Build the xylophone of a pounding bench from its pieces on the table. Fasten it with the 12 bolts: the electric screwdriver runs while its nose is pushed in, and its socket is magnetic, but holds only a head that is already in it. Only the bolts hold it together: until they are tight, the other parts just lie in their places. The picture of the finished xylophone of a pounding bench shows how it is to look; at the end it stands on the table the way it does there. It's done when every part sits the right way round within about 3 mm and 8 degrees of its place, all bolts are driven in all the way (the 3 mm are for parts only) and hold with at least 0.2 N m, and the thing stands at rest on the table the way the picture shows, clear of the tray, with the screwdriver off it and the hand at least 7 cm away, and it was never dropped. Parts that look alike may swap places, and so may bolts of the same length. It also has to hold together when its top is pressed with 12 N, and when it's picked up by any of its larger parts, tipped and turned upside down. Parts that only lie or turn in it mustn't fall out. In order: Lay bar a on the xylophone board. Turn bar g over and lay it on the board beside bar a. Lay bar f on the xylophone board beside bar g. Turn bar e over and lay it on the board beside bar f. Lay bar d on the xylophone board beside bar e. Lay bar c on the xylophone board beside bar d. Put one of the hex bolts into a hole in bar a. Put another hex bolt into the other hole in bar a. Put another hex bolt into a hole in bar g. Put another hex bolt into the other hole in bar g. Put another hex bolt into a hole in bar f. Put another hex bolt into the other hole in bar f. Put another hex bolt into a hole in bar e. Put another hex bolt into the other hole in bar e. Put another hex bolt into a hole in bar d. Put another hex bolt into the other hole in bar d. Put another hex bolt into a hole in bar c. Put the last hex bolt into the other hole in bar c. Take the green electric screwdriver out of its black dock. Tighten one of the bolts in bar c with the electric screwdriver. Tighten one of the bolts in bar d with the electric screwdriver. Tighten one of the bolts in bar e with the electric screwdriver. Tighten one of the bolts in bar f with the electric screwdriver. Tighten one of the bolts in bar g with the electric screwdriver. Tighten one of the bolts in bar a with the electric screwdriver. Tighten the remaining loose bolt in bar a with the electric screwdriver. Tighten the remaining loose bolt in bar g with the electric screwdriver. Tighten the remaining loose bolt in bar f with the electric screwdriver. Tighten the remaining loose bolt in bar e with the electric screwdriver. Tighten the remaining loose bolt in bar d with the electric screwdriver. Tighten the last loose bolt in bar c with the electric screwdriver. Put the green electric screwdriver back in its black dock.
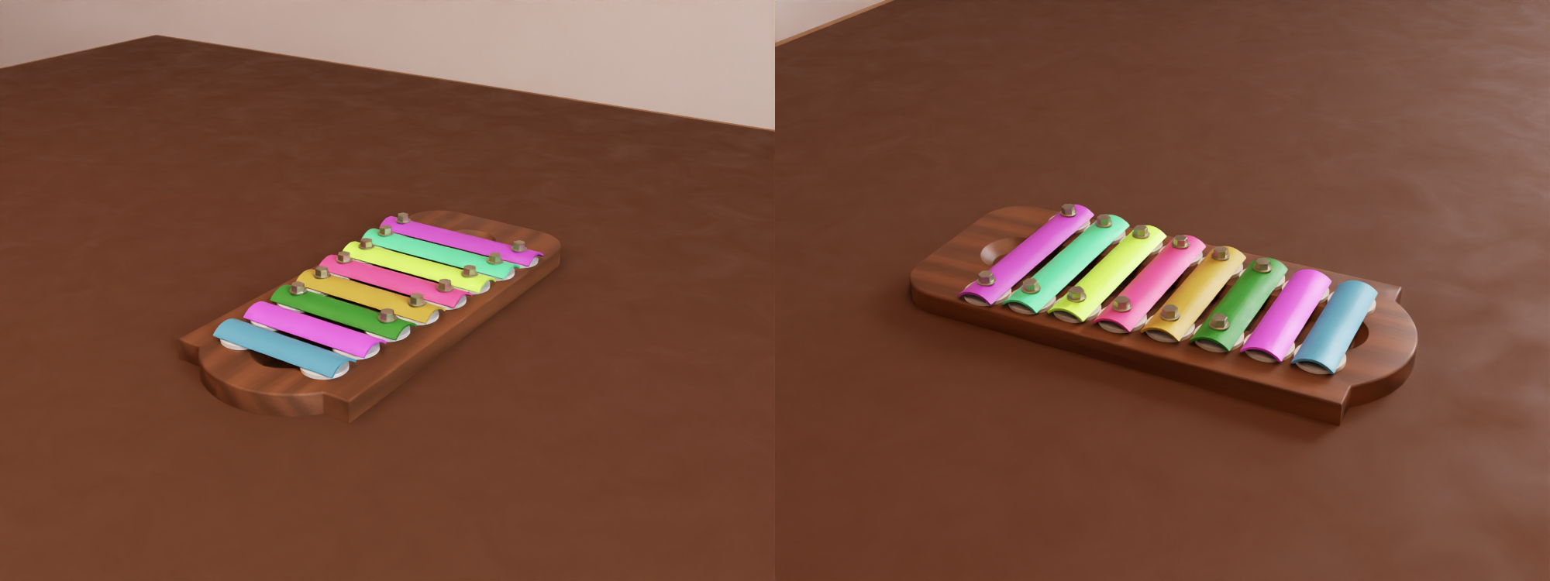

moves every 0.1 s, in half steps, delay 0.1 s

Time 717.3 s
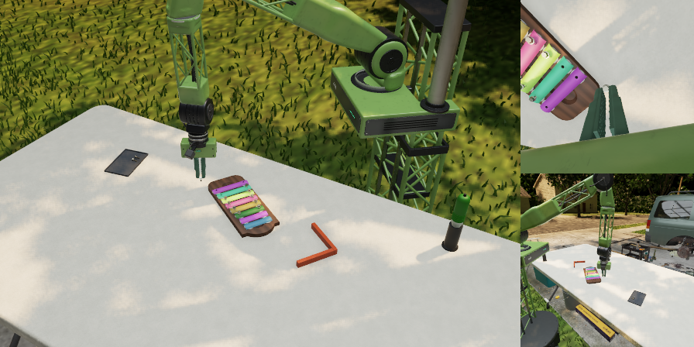C536 R453770611502598483400501495008e454591623

R544502469472480494500
R539504471472482494500
R534504476476486496500
R526504482482490497500
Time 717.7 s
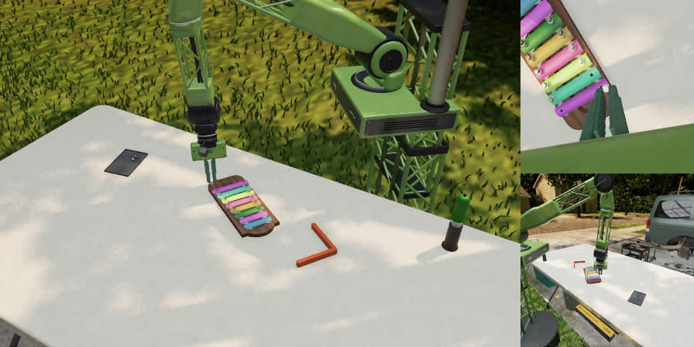C536 R462770604509593464402502479008e451595626

R520504487490494497500
R517506490
R513504491
R508504494
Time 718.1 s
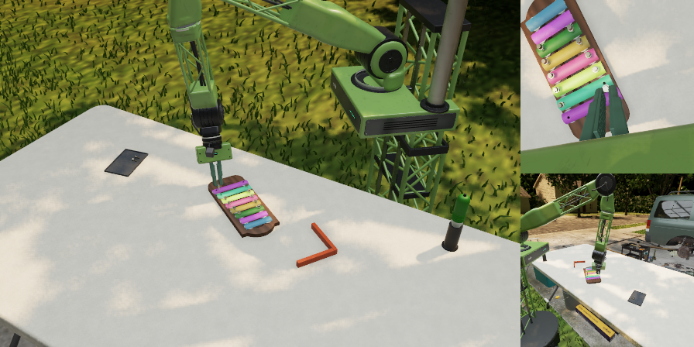C536 R466771601512590459403502476008e450597625

R505502495
hold
R502500499
R502502499
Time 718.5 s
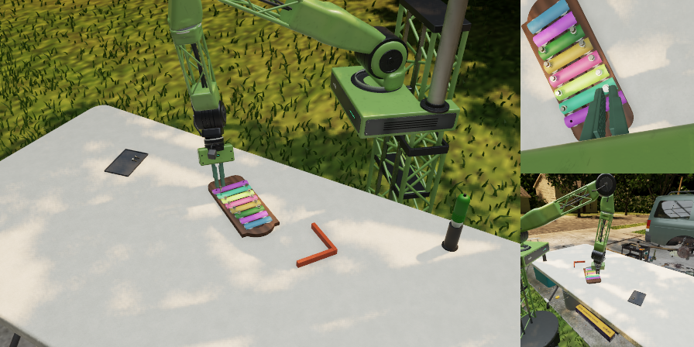C536 R467771600512590459403502476008e450598623

hold
hold
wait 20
R500502500
R502504501
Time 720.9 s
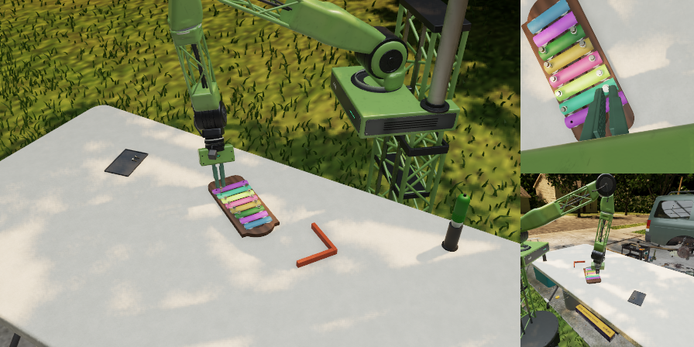C536 R468771599512591459403502476008e450598623

R502506501
R500510500
R498512499
R498510499
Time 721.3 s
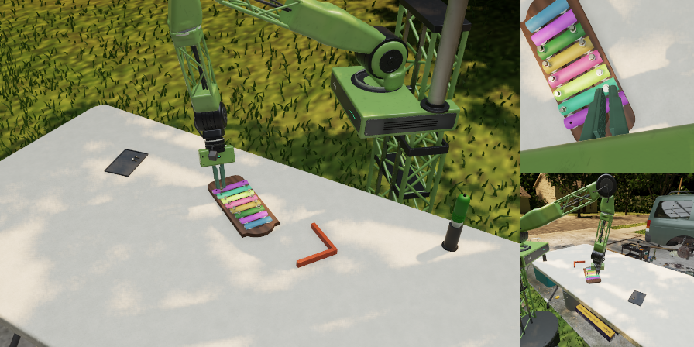C536 R468773599512590459403502476008e449600623

R500506500
R500504500
hold
R498504501
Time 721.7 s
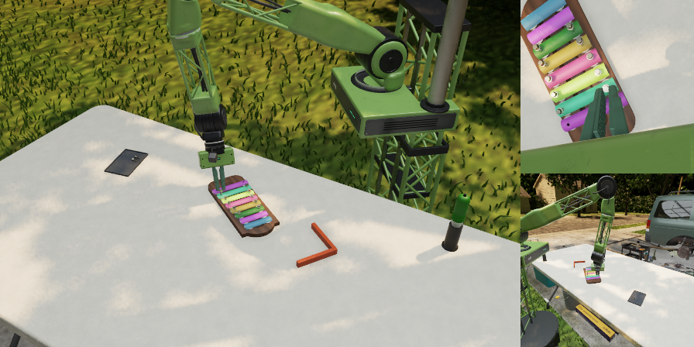C536 R468774599512590459403502476008e449601623

R498504499
hold
R499504498
hold
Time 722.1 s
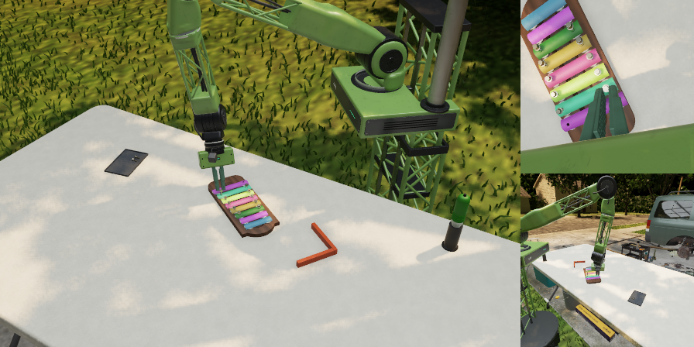C536 R467774599512590459403502476008e449601623

R501502498
R502498501
R501498502
R499502502
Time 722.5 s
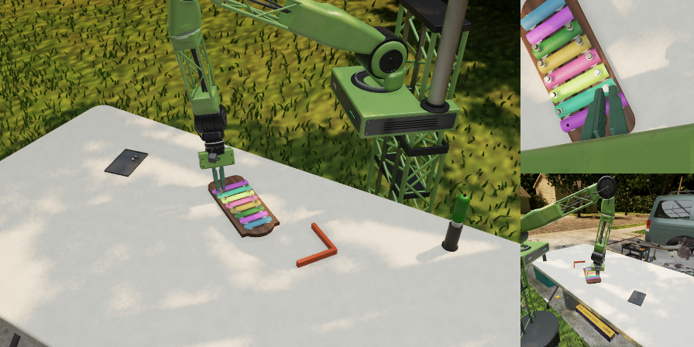C536 R468774599512591459403502476008e449601623

R499502502500498500500
R498500499
R499500498
R499502498
